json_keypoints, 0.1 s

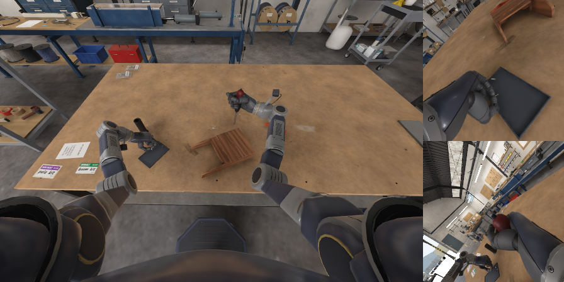R 617 -62 283, -23 97 2, 97 23 6, 0, tips 35 65 102, 20 39 67, 5 37 67, -9 33 63, -22 31 60. L 533 342 10, -9 -6 -99, -54 84 0, 0, tips 18 -40 106, 19 -53 107, 6 -45 62, -10 -43 56, -22 -42 51. Base. Head 0 55. Camera 107 1 699, 57 0 -82, 0 -100 0
{"right": {"points": [644.5, -178.4, 281.1, 607.4, -63.9, 282.6, 626.9, -59.3, 283.8], "thumb": [34.8, 65.2, 102.2], "index": [20.1, 38.8, 67.1], "middle": [5.3, 37.2, 67.1], "ring": [-8.8, 32.6, 63.1], "little": [-22.1, 31.2, 60.2]}, "left": {"points": [543.9, 349.5, 128.9, 527.7, 350.9, 9.6, 538.5, 334.1, 9.6], "thumb": [18.2, -40.0, 105.6], "index": [19.1, -53.1, 106.7], "middle": [6.4, -44.9, 62.4], "ring": [-10.1, -43.2, 55.9], "little": [-21.6, -41.6, 51.2]}, "base": [0.0, 0.0, 0.000], "head": [-0.001, 0.958]}

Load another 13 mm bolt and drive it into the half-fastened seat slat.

{"right": {"points": [644.4, -178.6, 282.1, 607.4, -64.1, 283.0, 626.8, -59.5, 284.2], "thumb": [33.9, 68.1, 99.4], "index": [20.5, 45.7, 56.0], "middle": [4.9, 43.2, 58.1], "ring": [-9.4, 41.5, 55.1], "little": [-22.7, 41.3, 48.2]}, "left": {"points": [543.4, 349.2, 130.5, 527.1, 350.5, 11.2, 538.0, 333.7, 11.3], "thumb": [18.3, -43.1, 103.5], "index": [19.2, -50.1, 105.0], "middle": [6.4, -44.9, 62.8], "ring": [-10.0, -42.9, 55.8], "little": [-21.1, -41.4, 51.4]}, "base": [0.0, 0.1, 0.000]}
